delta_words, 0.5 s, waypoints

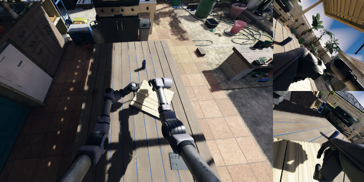R 141 749 470, -1 100 0, -43 0 90, 6, tips 15 31 109, 22 61 110, 5 44 74, -11 40 66, -27 38 59. L 39 607 373, 96 -11 -26, -25 8 -96, 0, tips 36 -61 104, 21 -36 70, 5 -35 70, -11 -31 64, -26 -32 58. Base. Head 0 60. Camera 1578, 0 87 50, 100 0 0

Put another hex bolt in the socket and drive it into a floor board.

R down 11 close 1t500500500i500500500m500500500r500500499l500500500 L down 11 away 1 tipaway 0t499497499i500492486m502492489r500487491l499491490
